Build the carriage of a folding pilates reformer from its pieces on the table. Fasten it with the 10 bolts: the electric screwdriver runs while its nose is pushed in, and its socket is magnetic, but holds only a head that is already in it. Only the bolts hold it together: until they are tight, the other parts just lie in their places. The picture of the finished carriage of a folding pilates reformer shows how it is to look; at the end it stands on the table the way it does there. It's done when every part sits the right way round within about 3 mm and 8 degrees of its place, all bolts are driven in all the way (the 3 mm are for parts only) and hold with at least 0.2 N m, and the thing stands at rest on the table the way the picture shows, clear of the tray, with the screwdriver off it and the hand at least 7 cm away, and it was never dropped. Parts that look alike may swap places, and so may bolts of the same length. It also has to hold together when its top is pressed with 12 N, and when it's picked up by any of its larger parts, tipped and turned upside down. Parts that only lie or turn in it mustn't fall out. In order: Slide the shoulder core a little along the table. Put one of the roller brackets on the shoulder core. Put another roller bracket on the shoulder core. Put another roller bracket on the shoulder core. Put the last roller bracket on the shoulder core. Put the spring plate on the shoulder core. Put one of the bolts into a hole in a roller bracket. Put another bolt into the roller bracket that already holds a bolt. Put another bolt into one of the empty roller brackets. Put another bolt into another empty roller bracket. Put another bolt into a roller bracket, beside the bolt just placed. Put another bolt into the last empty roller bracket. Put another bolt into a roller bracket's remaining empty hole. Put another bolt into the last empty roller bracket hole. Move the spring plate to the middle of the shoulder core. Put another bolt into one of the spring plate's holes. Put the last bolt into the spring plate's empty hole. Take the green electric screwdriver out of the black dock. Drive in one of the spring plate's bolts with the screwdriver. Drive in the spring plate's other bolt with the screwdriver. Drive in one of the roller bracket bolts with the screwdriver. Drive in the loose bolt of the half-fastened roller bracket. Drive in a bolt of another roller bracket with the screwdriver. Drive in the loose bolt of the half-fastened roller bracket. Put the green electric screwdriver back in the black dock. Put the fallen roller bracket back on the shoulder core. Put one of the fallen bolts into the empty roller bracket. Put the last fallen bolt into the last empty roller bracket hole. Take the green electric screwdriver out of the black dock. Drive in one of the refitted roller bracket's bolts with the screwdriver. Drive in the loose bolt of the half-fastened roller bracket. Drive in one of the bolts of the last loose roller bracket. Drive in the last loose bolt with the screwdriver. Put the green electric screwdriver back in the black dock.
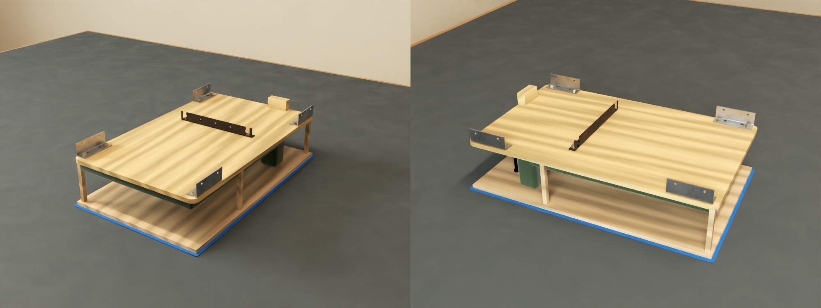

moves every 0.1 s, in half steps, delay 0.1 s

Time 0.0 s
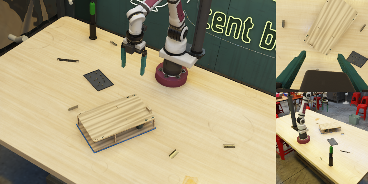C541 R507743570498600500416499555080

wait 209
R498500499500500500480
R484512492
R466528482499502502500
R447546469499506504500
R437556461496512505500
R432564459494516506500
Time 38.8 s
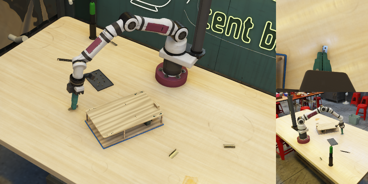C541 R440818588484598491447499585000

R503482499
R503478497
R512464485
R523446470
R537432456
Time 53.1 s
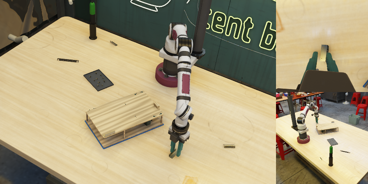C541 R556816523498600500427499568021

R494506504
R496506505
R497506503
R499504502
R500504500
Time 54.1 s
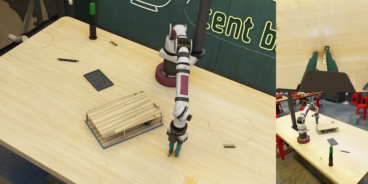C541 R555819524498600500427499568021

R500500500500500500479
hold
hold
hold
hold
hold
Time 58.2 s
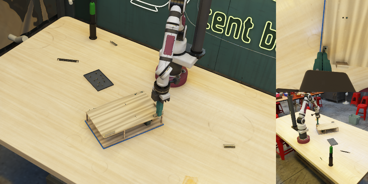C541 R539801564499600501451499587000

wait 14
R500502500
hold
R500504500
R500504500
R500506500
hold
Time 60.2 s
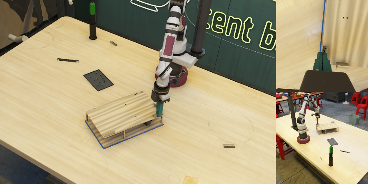C541 R539802564499600501451499587000

R500504500
hold
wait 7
R500502500500500500514
R500502500500500500510
hold
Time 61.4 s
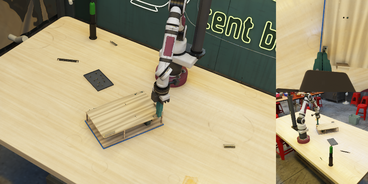C541 R539802564499600501451498587004

hold
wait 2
R500498500
R500496500
R500490500
R502486501
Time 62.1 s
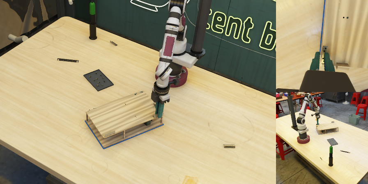C541 R539802564499600501451499587010

R502484501
R500482500
R498484499
hold
hold
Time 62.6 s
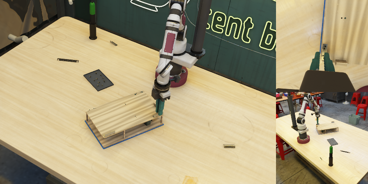C541 R539798565499600501451499587010

hold
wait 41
R503494499498500499500
R503484497496500501540
R517478487494494504540
R538480471493484508540
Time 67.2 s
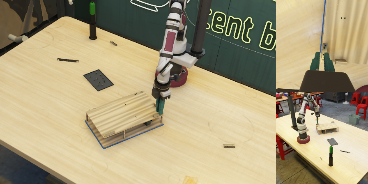C541 R540796564499600500451500587010

R560482457490474516536
R573486449489466526500
R579488449486460535500
R583490451480458538500
R588492455475458534500
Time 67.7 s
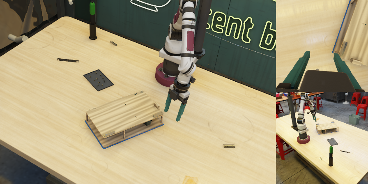C541 R554792554481598489432495573060

R593496459472458531500
R595500464471458524500
R599506467471458517500
R599512471471458509500
R599520478473458503500
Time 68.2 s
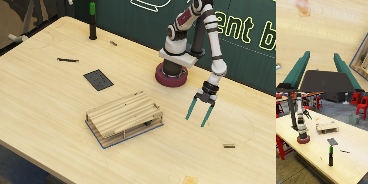C541 R578792544467584457412489546060

R599528484478460496500
R598536488484462492500
R592546492489466490500
R585554494494468487500
R577558497500474489500
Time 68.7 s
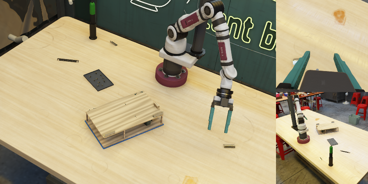C541 R602800539487574434401496515060

R566560498503480492500
R549552500504486495500
R528540499503492497500
R511528500
R503518499502498501500
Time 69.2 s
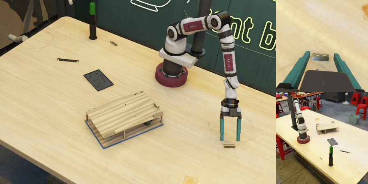C541 R617813538501575434400501500060

R500510500
hold
hold
hold
hold
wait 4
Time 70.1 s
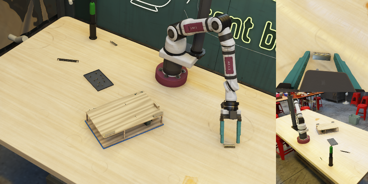C541 R617816538501576435400501499060

hold
R500502500
R500508500
R498512499
R498512499
R500510500
R500508500
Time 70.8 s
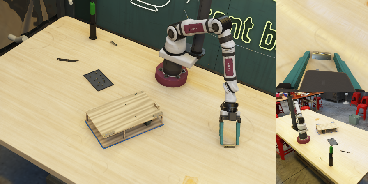C541 R617818538501576435400501499060

R500506500
hold
hold
R500500500500500500460
R500500500500500500460
R500500500500500500460
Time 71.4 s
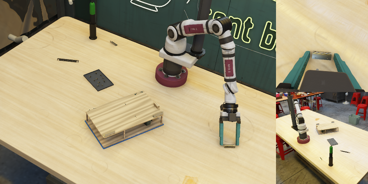C541 R617819538501576435400501499060

R500500500500500500460
R500500500500500500490
R500498500500500500490
R500496500500500500490
R500492500
R500488500
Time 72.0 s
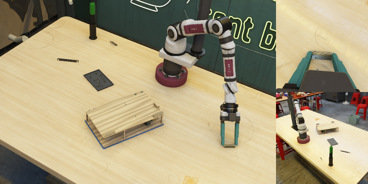C541 R617819538501576435400501499048

R500488500
hold
hold
hold
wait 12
R499496502
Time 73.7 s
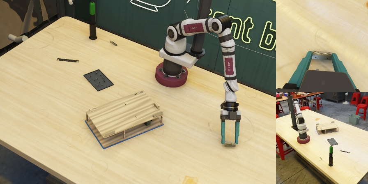C541 R617817538501576435400501499048

R496486501
R483470500498504499500
R464454500496508501500
R445440500494514506500
R432434500492520512500
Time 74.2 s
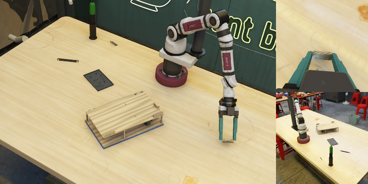C541 R613811538500575434400501501048

R425432501492528516500
R420434504495536521500
R416438509503542522500
R414444514510548519500
R410452519519552511500
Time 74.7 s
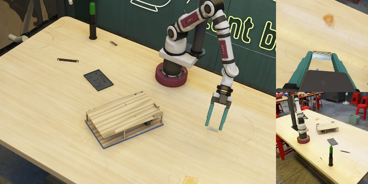C541 R593792540470571436406487530048

R407460522527556503500
R410470526532556492500
R417476526533554484500
R422484528533552473500
R427490527533548467500
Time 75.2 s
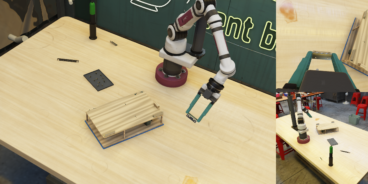C541 R571783546452585476428479566048

R433494527530544462500
R437496529526542456500
R439500529523540453500
R443502529520538450500
R446504532516536448500
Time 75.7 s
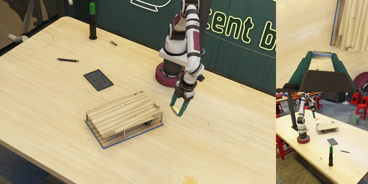C541 R554781553487599511450484585048

R448506533510536446500
R451508531507536445500
R455512533504536446500
R457514532500536447500
R462514531497538448500
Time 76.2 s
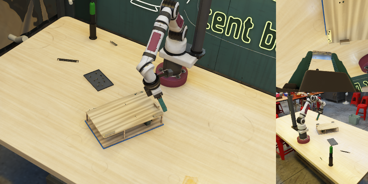C541 R541783561540591513475497597048

R463514532495540449500
R463516532494540451500
R463520534493542453500
R464522536493546453500
R462528542494548458500
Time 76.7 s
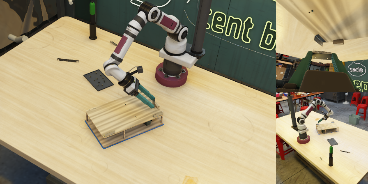C541 R531788570576563486514506599048

R460534547499546461500
R464536542501538468500
R475536529503524480500
R488530517503510491500
R495522507503504497500
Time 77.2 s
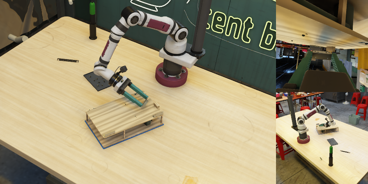C541 R523796580582539458546498589048

R499516502
R500510500
R500506500
R500506500
hold
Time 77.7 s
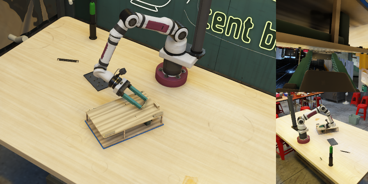C541 R522799580582539458547497588048

R500504500501500498500
R500502500501500498515
R500500500500500500512
R500500500
hold
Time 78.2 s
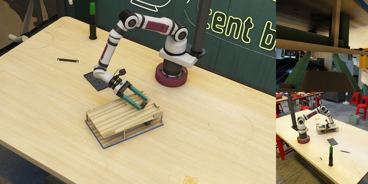C541 R522800580582539458547497588060

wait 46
R500498500
R500494500
R500488500
R500482500
R500480500499498502500
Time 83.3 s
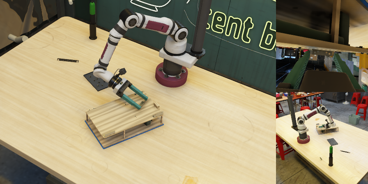C541 R522799580582539458547497588060

R500480500499496504500
R500484500497488516500
R500488500495478532500
R499490502493468544500
R497492501492460548500
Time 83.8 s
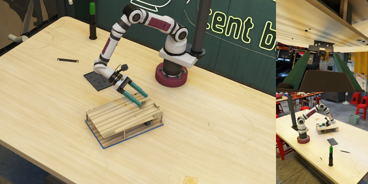C541 R522794580580548464539504592060

R496494501491456550500
R495496502493456550461
R495498502492456548500
R494498504492456546500
R492498504492454546500
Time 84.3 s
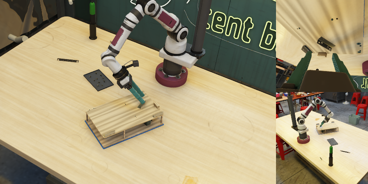C541 R521793581561578486496520598045

R492498504492452546500
R492500504491450543500
R492500504492448542500
R492502504492448542500
R494504504490448539500
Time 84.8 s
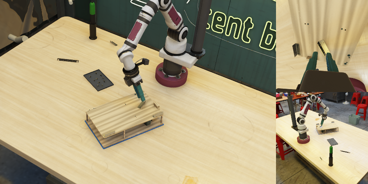C541 R519793582528596499448516584021

R495506502492448533500
R497508501494452530500
R500512500497464520500
R500514500500478511500
R499516502
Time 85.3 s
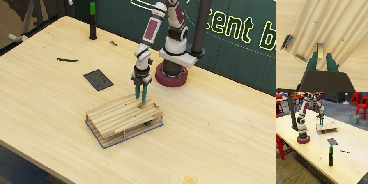C541 R518795582500600498415501553021

R499514502502498501500
hold
hold
hold
hold
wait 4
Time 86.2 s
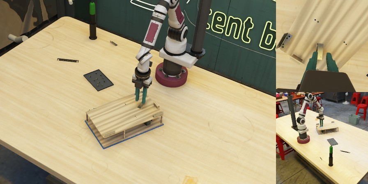C541 R518798582498600499413499549021

hold
R500502500
R500506500
R499508502
R499508502
R500508500
R503506497
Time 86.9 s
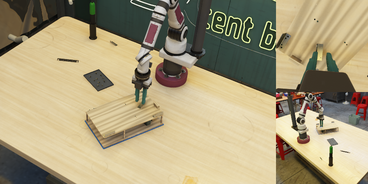C541 R518799582498600500413499549021

R506504496
R506504496
R506504496
R506506496
R505506498
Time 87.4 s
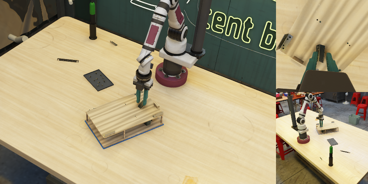C541 R519800581498600499413499549021

hold
R502504501
R500504500
R500504500
R500504500
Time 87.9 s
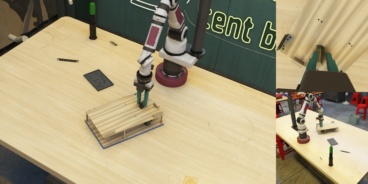C541 R520801581498600500413499549021

R500506500
hold
hold
R500500500500500500479
hold
hold
